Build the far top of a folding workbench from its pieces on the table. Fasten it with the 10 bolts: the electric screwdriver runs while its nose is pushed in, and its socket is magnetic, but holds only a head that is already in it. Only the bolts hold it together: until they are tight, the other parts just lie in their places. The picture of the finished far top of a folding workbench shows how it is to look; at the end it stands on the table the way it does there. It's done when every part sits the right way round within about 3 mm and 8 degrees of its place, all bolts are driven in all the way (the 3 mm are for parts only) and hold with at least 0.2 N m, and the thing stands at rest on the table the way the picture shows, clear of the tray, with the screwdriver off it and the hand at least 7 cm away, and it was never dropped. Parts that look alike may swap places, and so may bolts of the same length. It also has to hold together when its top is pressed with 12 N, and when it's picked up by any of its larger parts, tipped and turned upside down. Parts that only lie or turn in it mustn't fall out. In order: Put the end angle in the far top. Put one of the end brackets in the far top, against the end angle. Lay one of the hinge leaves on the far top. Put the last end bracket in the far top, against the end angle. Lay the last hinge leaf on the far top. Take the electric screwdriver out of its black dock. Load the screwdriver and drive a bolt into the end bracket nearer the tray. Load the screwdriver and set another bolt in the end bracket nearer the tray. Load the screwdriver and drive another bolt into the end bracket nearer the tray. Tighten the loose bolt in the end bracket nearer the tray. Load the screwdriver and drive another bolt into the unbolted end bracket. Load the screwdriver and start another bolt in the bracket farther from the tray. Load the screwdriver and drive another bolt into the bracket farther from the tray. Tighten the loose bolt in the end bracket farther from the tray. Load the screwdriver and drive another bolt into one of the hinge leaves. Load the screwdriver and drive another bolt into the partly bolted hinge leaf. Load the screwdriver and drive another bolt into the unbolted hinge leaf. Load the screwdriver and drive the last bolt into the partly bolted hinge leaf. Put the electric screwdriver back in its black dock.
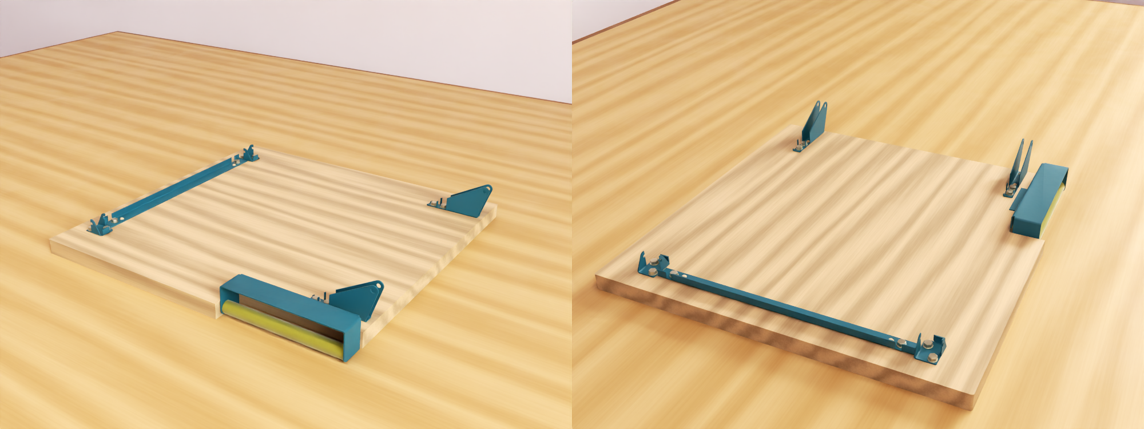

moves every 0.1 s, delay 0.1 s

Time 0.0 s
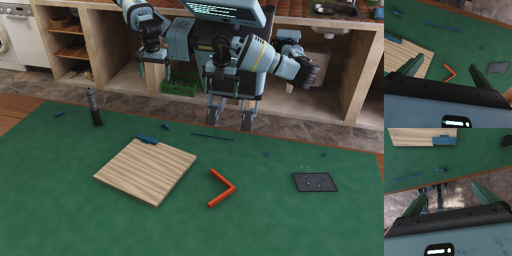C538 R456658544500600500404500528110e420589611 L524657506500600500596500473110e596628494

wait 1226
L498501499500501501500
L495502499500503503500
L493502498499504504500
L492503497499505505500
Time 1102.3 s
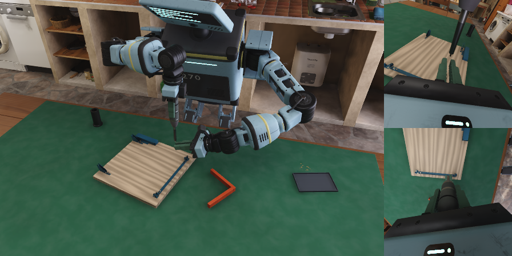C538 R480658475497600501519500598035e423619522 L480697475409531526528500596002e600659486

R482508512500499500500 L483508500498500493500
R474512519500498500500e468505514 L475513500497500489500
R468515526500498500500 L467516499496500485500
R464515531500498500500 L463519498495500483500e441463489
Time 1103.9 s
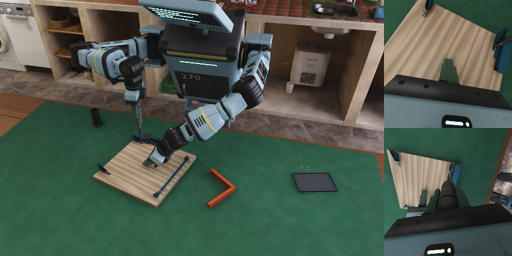C538 R439682507497600501510500599035e379634553 L447719473436575518528500596000e547641483

L499502501
L500502500
L500503500
hold
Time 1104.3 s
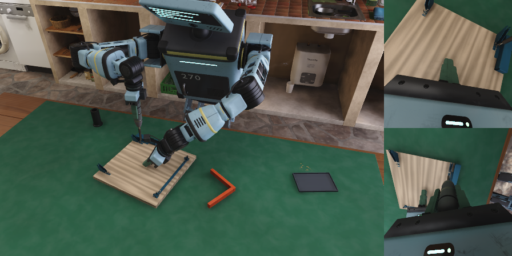C538 R439682507497600501510500599035e379634553 L447719473436574518528501596000e547641483

hold
hold
hold
hold
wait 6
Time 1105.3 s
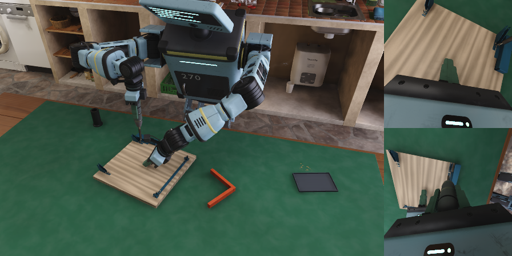C538 R439682507497600501510500599035e379634553 L447719473436574518528501596000e547642483

hold
hold
hold
hold
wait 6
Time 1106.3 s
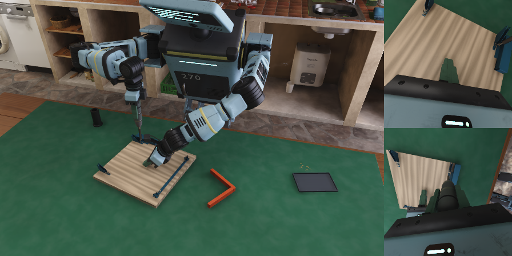C538 R439682507497600501510500599035e379634553 L447719473436574518528500596000e547642483

hold
hold
hold
hold
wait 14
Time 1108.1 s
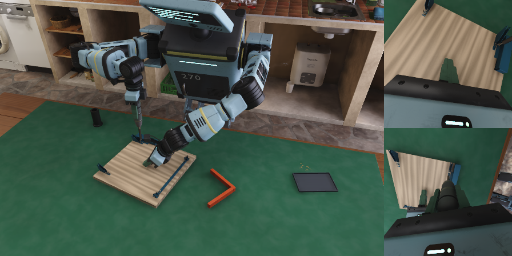C538 R439682507497600501510500599035e379634553 L447719473436574518528500596000e547642483

hold
hold
hold
hold
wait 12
